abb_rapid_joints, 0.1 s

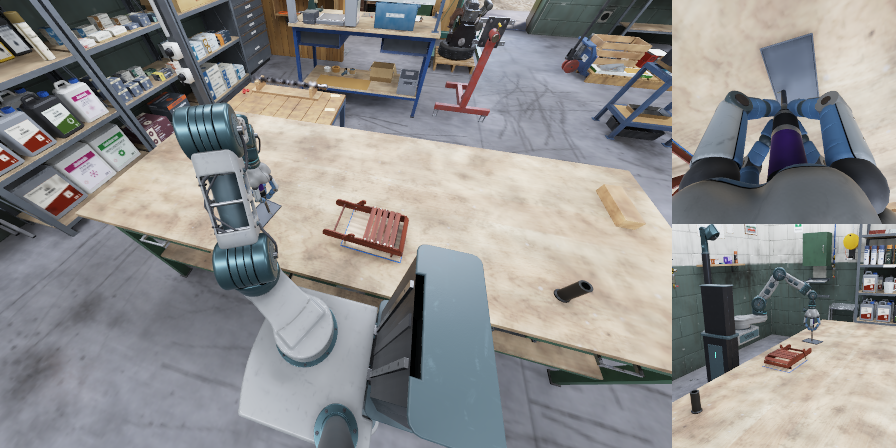R joints 28 35 29 102 -2 49 11, 399 -428 115, 2 0 -100, 31 -95 0, 20, tips 0 -19 155, 19 0 155, 0 20 155, -19 0 154. Torso joints 570. Base. Head -75 54. Camera -41 92 773, 15 -57 -81, -97 -26 0
MoveAbsJ [27.8,34.6,28.5,101.9,-1.8,49.1,10.9], vmax, fine, tool0;
g_MoveTo 20.1;
Set_thumb [0.0,-19.3,155.2];
Set_index [19.2,0.0,155.4];
Set_middle [0.0,19.8,155.2];
Set_ring [-19.1,0.0,154.2];
Set_torso [570.2];
Set_base [0.0,0.0,0.0];
Set_head [-75.0,54.0];

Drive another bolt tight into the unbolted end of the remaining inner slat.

MoveAbsJ [27.8,34.0,29.2,100.4,-1.8,49.7,11.6], vmax, fine, tool0;
g_MoveTo 4.7;
Set_thumb [1.0,4.7,140.2];
Set_index [-19.7,-7.0,125.9];
Set_middle [5.0,-14.2,131.2];
Set_ring [12.9,-8.0,131.2];
Set_base [0.1,0.0,0.0];
